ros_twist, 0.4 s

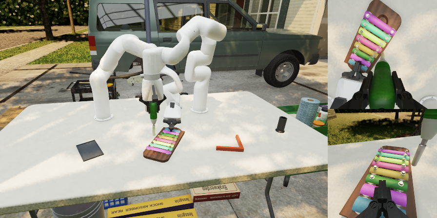R 342 67 805, 90 -27 -33, -29 -96 0, 0. L 396 -39 954, 2 1 -100, 0 -100 -1, 35. Camera 1308 -144 1360, -90 16 -41, 17 99 0

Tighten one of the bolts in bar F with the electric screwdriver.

right_twist: {linear: {x: 0.000, y: 0.000, z: 0.000}, angular: {x: 0.00, y: 0.00, z: 0.00}}
right_gripper: {position: 0.000}
left_twist: {linear: {x: 0.028, y: 0.046, z: 0.008}, angular: {x: 0.00, y: 0.00, z: 0.00}}
left_gripper: {position: 0.000}
